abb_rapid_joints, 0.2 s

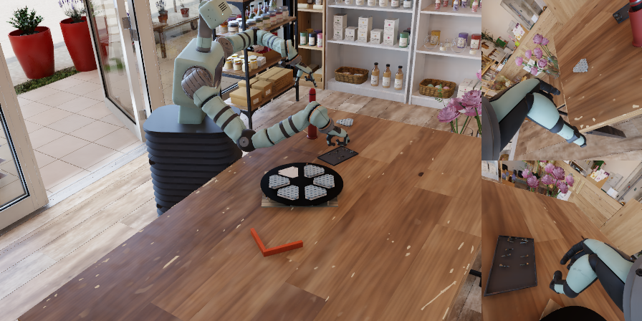R joints 50 28 10 79 69 -103 35, 645 -296 96, -5 25 -97, 100 9 -3, 8, tips 14 25 90, 15 54 92, 5 37 62. L joints 56 83 -44 126 80 -76 74, 500 262 146, 0 1 -100, -98 17 0, 61, tips 13 11 103, 13 -89 104, 5 -37 62. Torso joints 184. Base. Camera 598 -2054 1007, -17 86 -48, 99 15 -7
T_ROB_R: MoveAbsJ [49.6,28.1,10.1,78.9,69.1,-103.1,35.4], vmax, fine, tool0;
T_ROB_R: g_MoveTo 7.7;
T_ROB_R: Set_thumb [14.2,25.0,90.4];
T_ROB_R: Set_index [14.8,54.0,91.6];
T_ROB_R: Set_middle [5.2,36.6,62.2];
T_ROB_L: MoveAbsJ [55.9,82.7,-43.5,125.6,80.2,-76.3,74.1], vmax, fine, tool0;
T_ROB_L: g_MoveTo 60.6;
T_ROB_L: Set_thumb [12.8,10.6,103.2];
T_ROB_L: Set_index [12.8,-88.6,104.0];
T_ROB_L: Set_middle [5.1,-36.5,62.3];
Set_torso [184.3];
Set_base [0.0,0.0,0.0];

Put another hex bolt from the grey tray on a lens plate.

T_ROB_R: MoveAbsJ [49.7,28.0,10.0,78.4,68.8,-102.8,35.2], vmax, fine, tool0;
T_ROB_R: g_MoveTo 7.8;
T_ROB_R: Set_thumb [14.3,24.8,90.5];
T_ROB_R: Set_index [14.8,54.1,91.5];
T_ROB_R: Set_middle [5.7,36.6,62.4];
T_ROB_L: MoveAbsJ [55.9,82.4,-43.6,125.2,80.2,-76.2,73.8], vmax, fine, tool0;
T_ROB_L: g_MoveTo 60.7;
T_ROB_L: Set_thumb [12.7,10.2,102.8];
T_ROB_L: Set_index [12.9,-88.6,104.2];
T_ROB_L: Set_middle [5.1,-36.6,61.9];
Set_base [-7.5,-15.5,5.2];
